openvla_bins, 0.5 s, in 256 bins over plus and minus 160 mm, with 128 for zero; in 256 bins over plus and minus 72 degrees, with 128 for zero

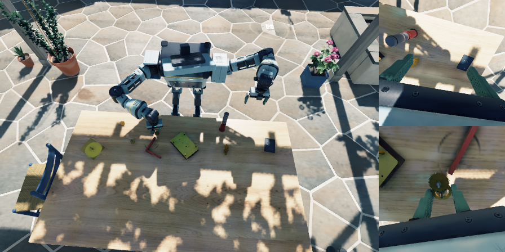R -245 35 1516, 0 50 87, -98 17 -10, 37. L 429 -156 1330, 0 50 87, 100 6 -3, 110. Base. Camera 2187, 0 -50 -86

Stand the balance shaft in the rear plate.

208 140 116 128 117 109 62 128 128 128 128 128 128 255 128 128 128
